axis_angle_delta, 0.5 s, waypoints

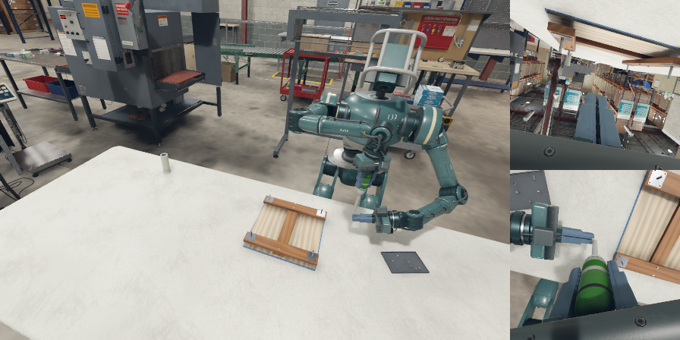R 437 -11 1053, 0 0 -100, 50 -87 0, 31. L 433 4 880, 8 -97 -24, 100 9 0, 2. Base. Camera 1263 -159 1595, -78 -26 -56, -34 94 4

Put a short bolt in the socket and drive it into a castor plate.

right position: 0.1 0.6 -0.9; rotation: 0.90 -0.41 0.11 0.2; gripper: 0.0
left position: 0.0 0.0 0.0; gripper: 0.0
base: 0.0 0.0 0.0
